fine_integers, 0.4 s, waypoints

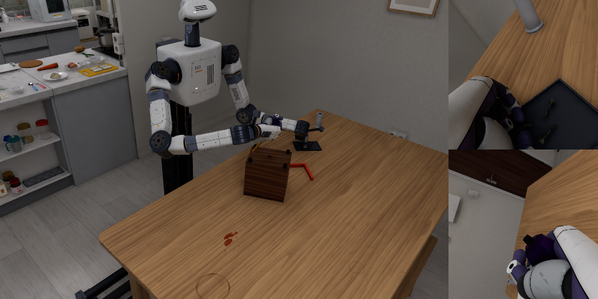R 565 -3 392, -44 89 9, 82 44 -36, 0, tips 35 65 102, 20 37 68, 5 36 68, -9 31 65, -21 30 63. L 453 497 0, 7 20 -98, 60 -79 -12, 4, tips 18 -33 105, 18 -61 108, 6 -44 74, -10 -40 66, -22 -39 60. Base. Camera 1315 -1131 1065, -58 62 -53, 73 69 2
56545,-321,39234,-10205,-11082,-6003,0,3530,6524,10206,1988,3748,6830,550,3591,6824,-896,3137,6482,-2065,2994,6322,45335,49736,-49,-28139,-9259,-1914,412,1771,-3328,10529,1833,-6127,10801,642,-4354,7423,-1015,-4008,6608,-2153,-3909,5979,0,0,0

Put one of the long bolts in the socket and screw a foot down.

56536,-280,39281,-10256,-11119,-5980,0,3386,6961,9933,2102,4649,5636,512,4547,5733,-1086,4339,5183,-2150,3832,4471,45300,49803,-472,-28170,-9181,-1893,50,1798,-3884,10340,1932,-5446,10428,642,-4354,7123,-1015,-4008,6308,-2053,-3909,5679,0,-9,-1
